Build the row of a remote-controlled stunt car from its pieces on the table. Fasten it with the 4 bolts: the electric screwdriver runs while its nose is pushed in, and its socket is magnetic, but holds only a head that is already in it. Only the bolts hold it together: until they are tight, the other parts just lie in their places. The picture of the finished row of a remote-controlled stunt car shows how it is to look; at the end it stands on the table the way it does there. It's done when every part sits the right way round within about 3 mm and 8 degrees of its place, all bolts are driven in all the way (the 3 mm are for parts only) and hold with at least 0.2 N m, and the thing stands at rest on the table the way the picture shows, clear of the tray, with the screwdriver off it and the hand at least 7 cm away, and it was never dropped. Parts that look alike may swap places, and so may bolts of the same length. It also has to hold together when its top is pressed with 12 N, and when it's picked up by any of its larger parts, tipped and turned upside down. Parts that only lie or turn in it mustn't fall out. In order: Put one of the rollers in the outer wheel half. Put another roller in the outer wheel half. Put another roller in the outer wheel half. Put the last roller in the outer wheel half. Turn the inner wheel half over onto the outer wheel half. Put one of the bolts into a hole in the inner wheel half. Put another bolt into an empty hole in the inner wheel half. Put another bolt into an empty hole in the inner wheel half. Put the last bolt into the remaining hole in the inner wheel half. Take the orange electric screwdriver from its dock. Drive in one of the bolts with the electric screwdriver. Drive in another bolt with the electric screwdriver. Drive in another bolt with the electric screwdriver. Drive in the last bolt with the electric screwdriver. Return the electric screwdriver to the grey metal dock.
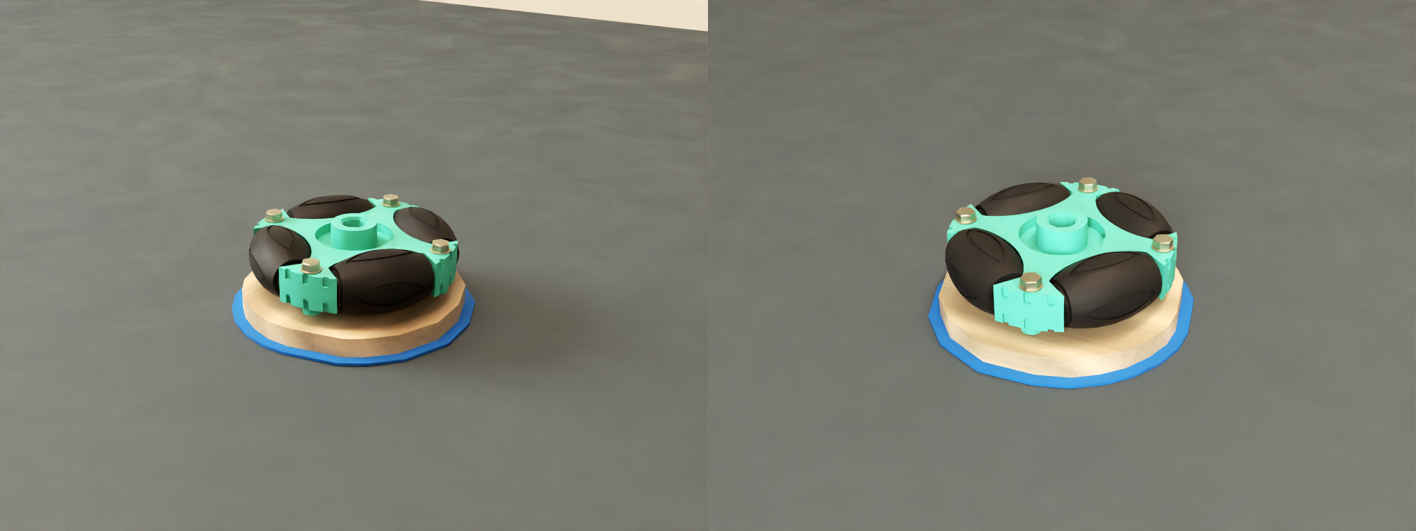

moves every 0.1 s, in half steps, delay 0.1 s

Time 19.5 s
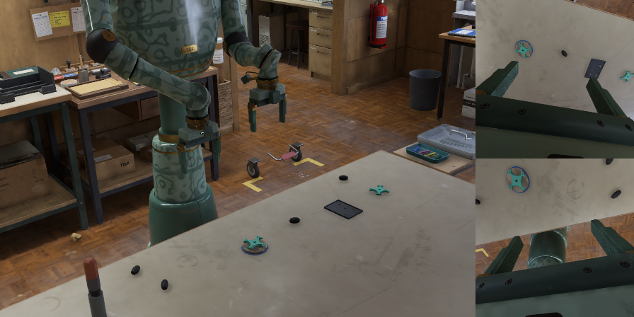C525 R464688646499600500421499439110e404592640 L516672684499600500580501560110e493622752

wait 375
B501500500
B506500500
R500500500 L500500500 B513500500
B518501500
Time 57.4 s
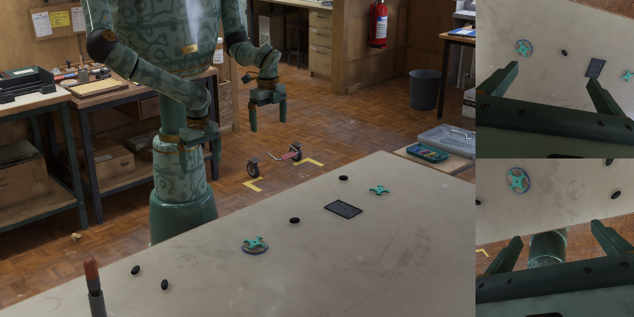C525 R465687644499600500421499439110e406592638 L517672682499600500580501560110e495622749

B520501500
B520501500
B517501500
B511500500
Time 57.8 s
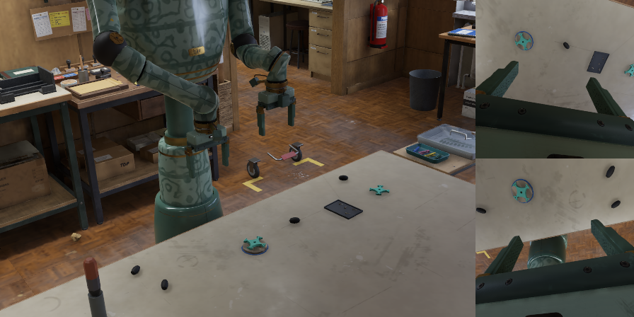C525 R471688637499600500421499439110e410592633 L523673675499600500580501560110e500622744

B505500500
hold
hold
hold
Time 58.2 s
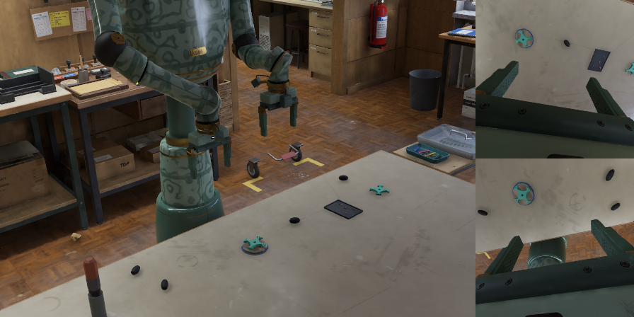C525 R472688636499600500421499439110e412592631 L524672674499600500580501560110e501622742

hold
hold
hold
hold
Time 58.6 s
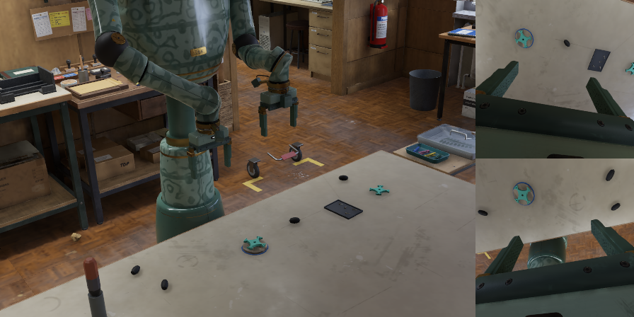C525 R472688636499600500421499439110e412592631 L524672674499600500580501560110e501622742

hold
hold
hold
E495498
E474488
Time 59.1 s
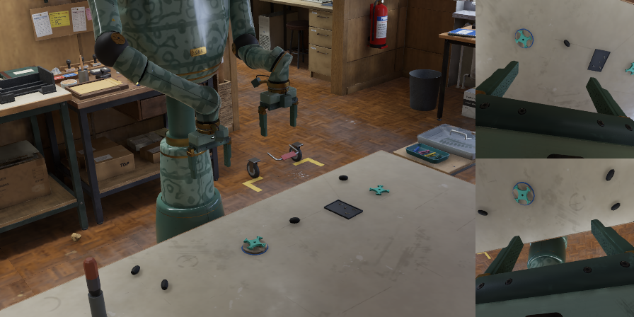C525 R472688636499600500421499439110e412592631 L524672674499600500580501560110e501622742

E443475
E414462
E401457
E409460
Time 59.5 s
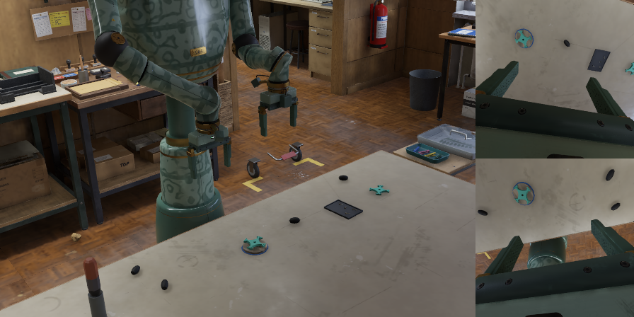C525 R472688636499600500421499439110e412592631 L524672674499600500580501560110e501622742

E436472
hold
hold
hold
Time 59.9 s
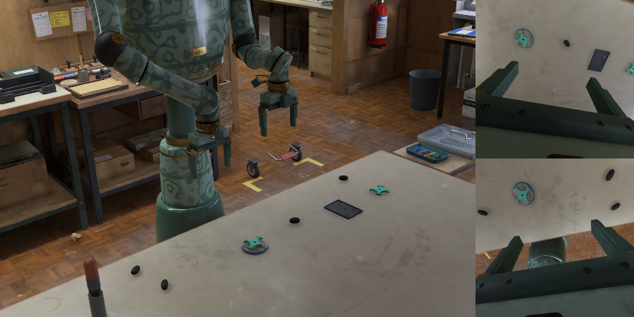C525 R472688636499600500421499439110e412592631 L524672674499600500580501560110e501622742

hold
hold
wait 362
R498496499 L500498500500502500500
R491490492500504500500 L502496501500508500500
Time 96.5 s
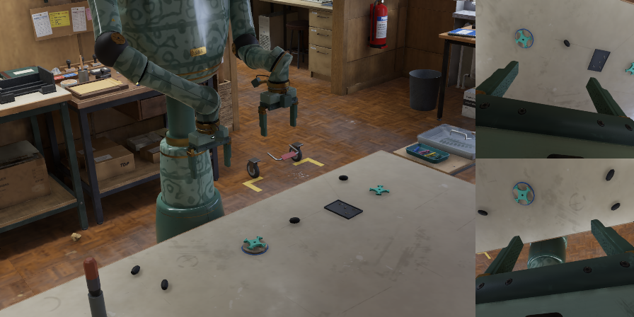C525 R472687636499600500421499439110e412592631 L524672674499600500580501560110e501622742

R482480483500508500460 L503492502500518500460
R471466471500512500460 L505486503500532500460
R458452458500518500460 L507480504500544500460
R448442449500524500468 L510474507500554500467
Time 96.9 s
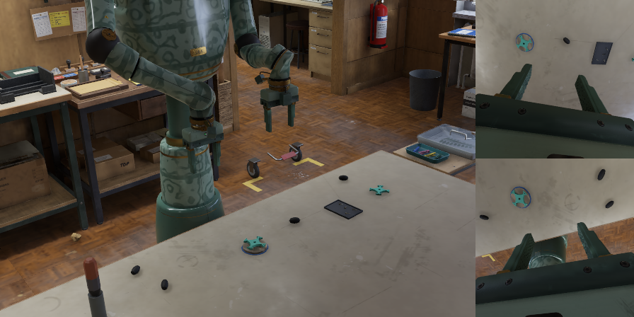C525 R467682631499600500416499445069e407589628 L525670675499600500590501544062e503622743

R442436442500526500500 L511472509500560500500
R443436441502526501500 L511472509500562500500
R445436442502526501500 L512472508500562500500
R448436441500526500500 L511472505500562500500
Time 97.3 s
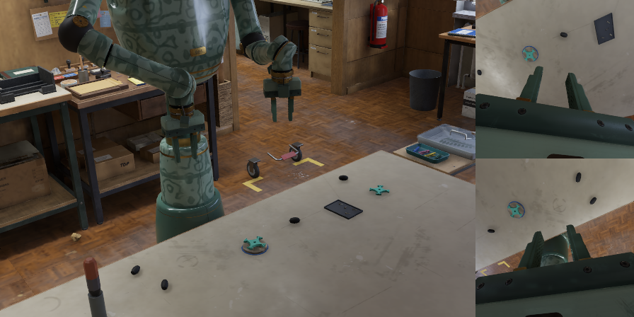C525 R453666617499600500406500465038e389577621 L528663677500600500600500493038e510621745

R449436440500524500500 L512472508502562501500
R449436440502524501500 L511472509502562501500
R449436440501526503500 L511472509500562500500
R454442450499522502500 L511472509500560500500
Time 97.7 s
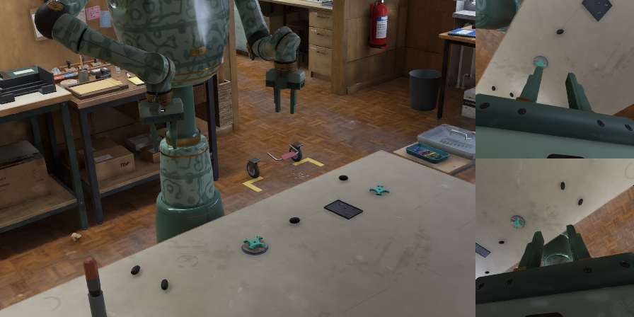C525 R443654605500600501402500481038e380570620 L531658678500600500588501452038e514620746

R461452462500518500500 L512472508500560500500
R472466474500514500500 L514470507500562500500
R485478483500508500500 L516470506500562500500e555478508
R494490491 L514472507500562500500e578466513
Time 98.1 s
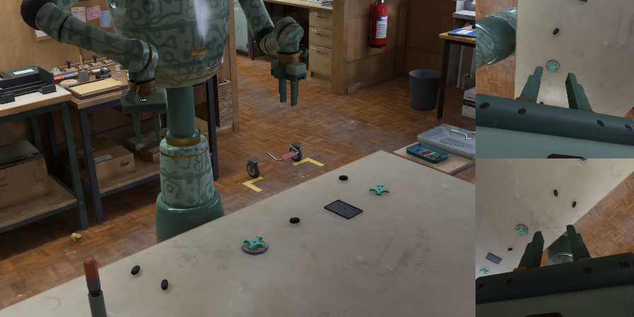C525 R436644597500600500400500494038e372564621 L533651679500600500556500417038e521618747

L513472509502558501500e581460515
L513476509502552501500e563466510
L510480507499544502500e545472508
L505486503499530502500
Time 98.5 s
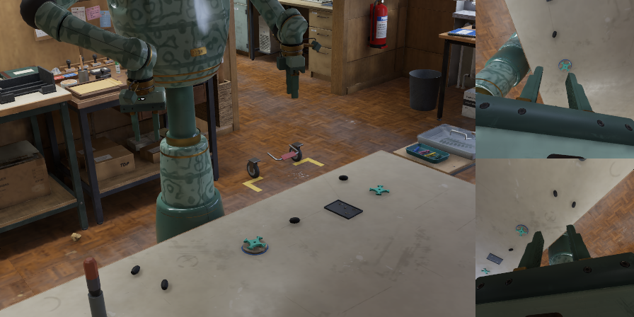C525 R436644596500600501400500494038e372563621 L537646681501600500516500401038e536611750

L501492503502518501500e518486502
L502496501
hold
hold
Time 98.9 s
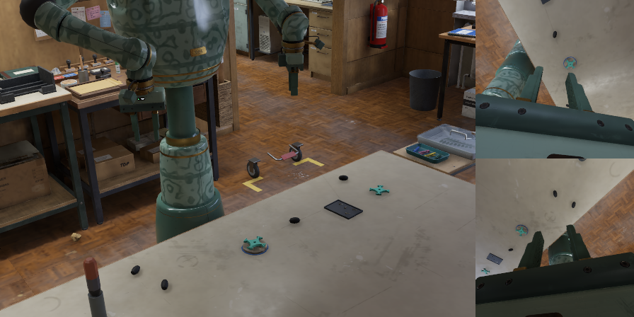C525 R435644596500600501400500494038e372563621 L537644681500600501504501400038e541608751

hold
hold
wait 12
R498504503 Le508496503
R497510505e497514501 L499506502e517496504
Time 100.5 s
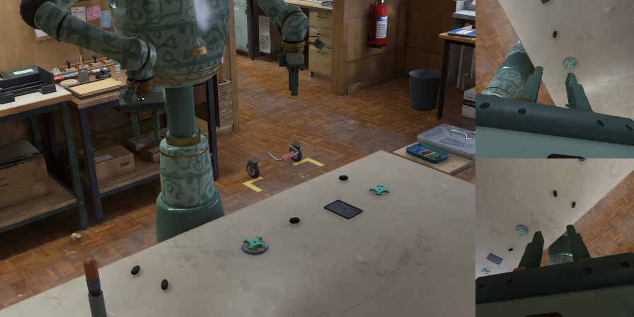C525 R435644596500600501400500494038e372563621 L537644681500600501504501400038e541608751

R498516503 L502514501e519500503
R501522503e500524500 L500520500e519508503
R502526501e500528500 L500526500e518514502
R499532502e500536500 L500532500e515520503
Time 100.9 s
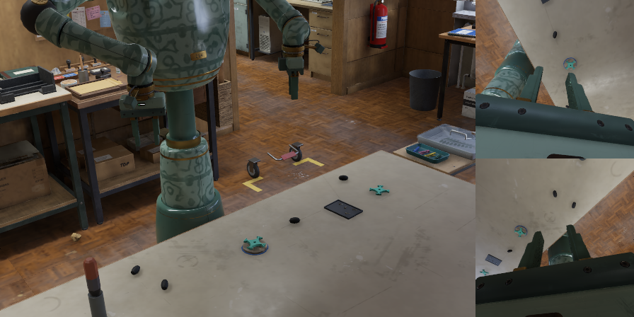C525 R435649597500600500400500494038e372569621 L537649681500600501504501400038e545609751

R499538502e500540500 L500538500e515526503
R500544500e501546498 L499544502e515532503
R500548500e501552498 L499550502e515538503
R500554500e500556500 L500554500e513544502
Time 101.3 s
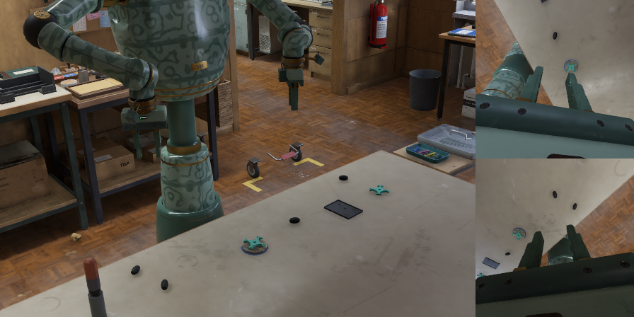C525 R435658597500600501400500494038e372576621 L537658681500600501504501400038e547614751

R500558500e501560498 L502558501e516550501
R499562502e499566497 L500562500e519556501
R499566502e498568496 L500566500e521564497
R500570500e497572493 L499570502e526572498
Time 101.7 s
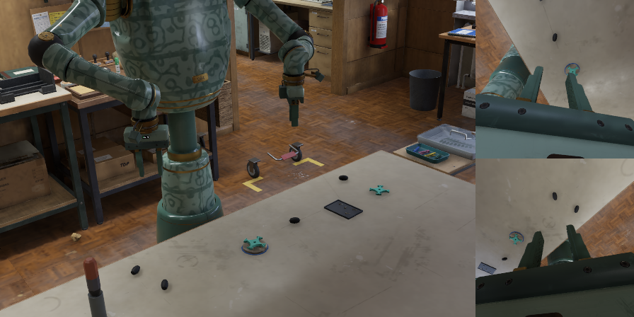C525 R435671597500600501400500494038e372589622 L538671681500600501504501400038e549623752

R500572500e497576491 L499572502e531580497
R500574500e494580487 L499574502e535588494
R500574500e492582483 L500574500e542598492
R499576502e489584476 L500574500e550604490
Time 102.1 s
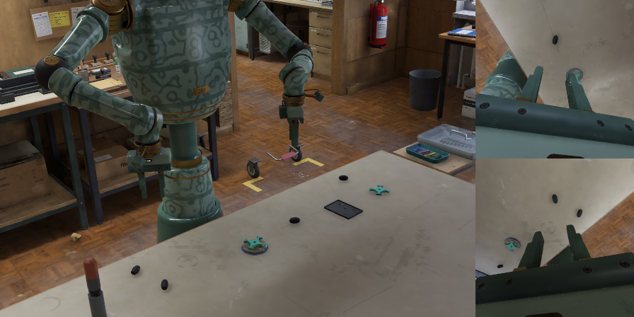C525 R435688597500600501400500494038e373605623 L538688681500600501504501400038e548634752

R501578503e487586472 L499576502e558612488
R500576500e484588466 L499576502e565620485
R500574500e480590461 L500574500e573628484
R500574500e478592457 L500574500e580634484
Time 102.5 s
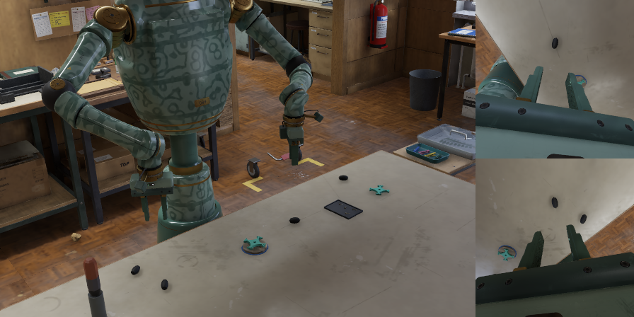C525 R435707597500600501400500494038e374625625 L537707681500600501504501400038e547648752

R500572500e474594449 L499572502e587642481
R502570501e470594444 L500568500e594646481
R500566500501500503500e469596439 L500566500e603650479
R500560500e465594434 L500562500e608654478
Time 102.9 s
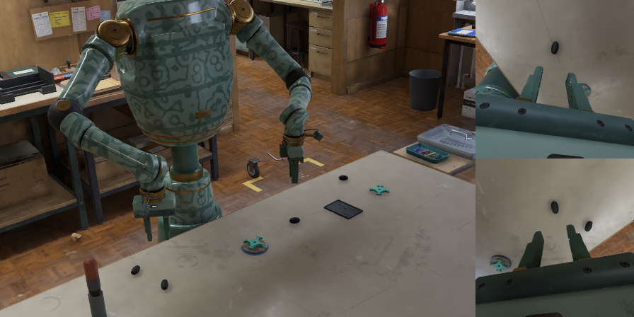C525 R435721597500600501400500494038e375636626 L537721681500600501504501400038e547656752

R500558500e460592430 L500558500e614656477
R500554500e458590426 L500552500e616656476
R502548501e454588424 L500546500e622654475
R502544501e453584423 L500542500e623650474
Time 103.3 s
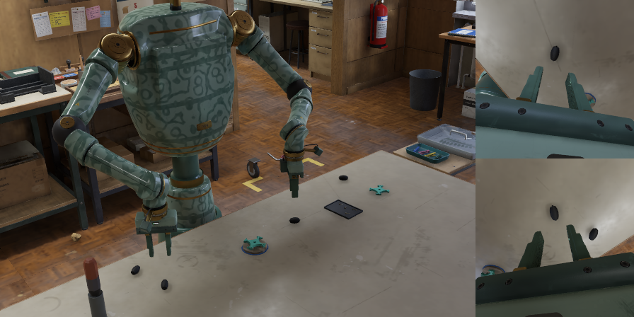C525 R435734597499600501400499494038e376648627 L537734681500600501504501400038e548666751

R500538500e454580421 L500538500e623646474
R501530498e454574421 L500532500e621638473
R501524498500500500500e454566424 L500524500e620628474
R502518501e458558426 L499518502e616618474
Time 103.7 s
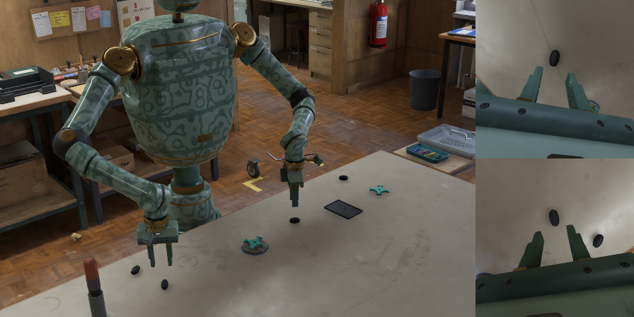C525 R435742597499600501400499494038e375657625 L537742681500600501504501400038e551674751

R500512500e462550431 L500512500e610606475
R500506500e465540436 L500504500e603590475
Re468532443 Le593576475
Re474524449 Le582566478
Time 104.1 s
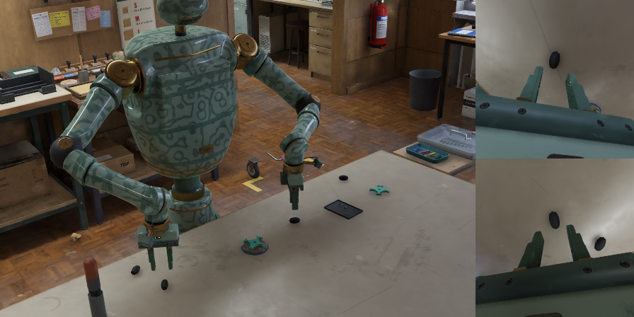C525 R435744597499600500400499494038e373662623 L537744681500600501504501400038e556680750

Re476522453 Le576562479
Re476524453 Le576566479
Re474524452 Le578566480
R500500500
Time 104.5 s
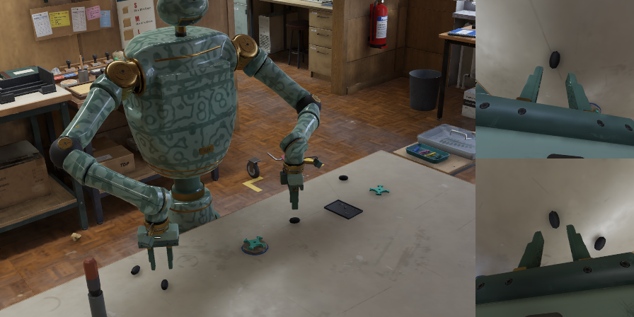C525 R435744597499600501400499494038e373662622 L537744681500600501504501400038e556680750

R500498500 L499498502
Re495506497 Le508508503
Le512516501
Re490516493 L500500500500500500500e516520498
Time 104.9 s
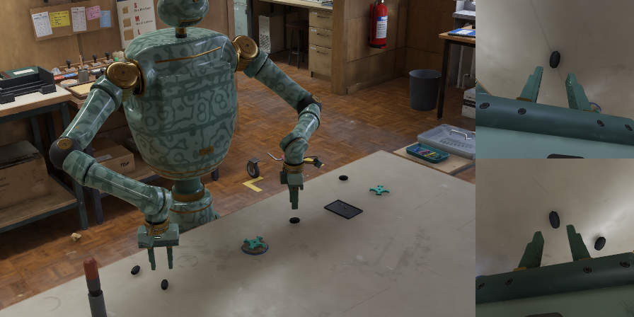C525 R435744597499600501400499494038e372663622 L537744681500600501504501400038e557681750

Re490518493 Le517520497
Re490520493 Le518522495
Re491518492 Le518522495
Re493516493 L500500500e516520494
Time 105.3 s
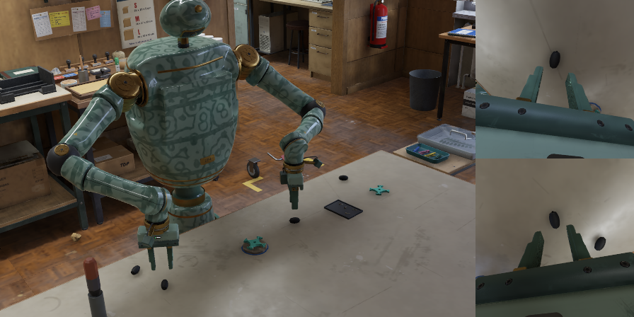C525 R435744597499600500400499494038e370667621 L537744681500600501504501400038e560686749

Le513516494
R499500502 L500502500
R500502500 Le507510497
hold
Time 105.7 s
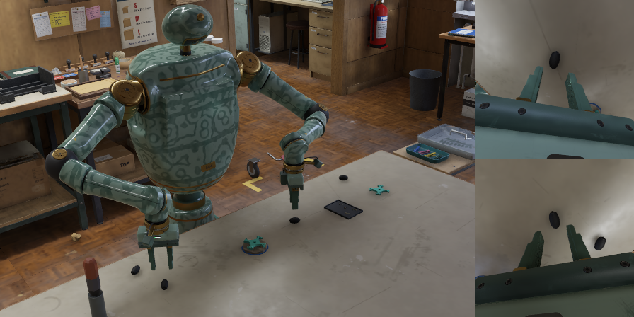C525 R435743597499600500400499494038e369669619 L537744681500600501504501400038e563689748

hold
hold
hold
hold
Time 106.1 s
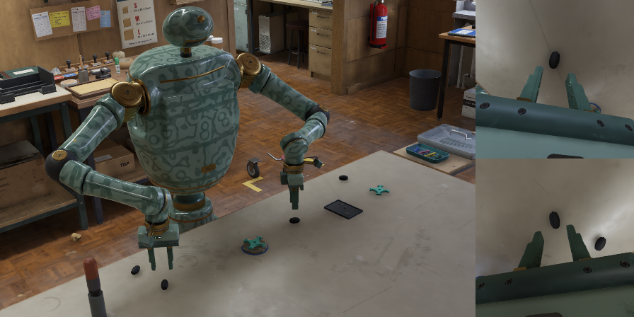C525 R435744596499600501400499494038e369670619 L537744681500600501504501400038e564690748

hold
hold
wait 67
L502508501
L502526501
